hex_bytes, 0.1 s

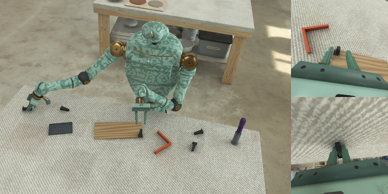R -696 1424 1498, -55 84 -6, 12 0 -99, 15. L 65 1343 1335, 6 67 -74, -99 -3 -10, 42. Base. Camera 1441, 5 65 76, 100 -7 0

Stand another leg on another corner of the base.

7F68027F5800800800FFF80C8048007F38137DD9EB800800800
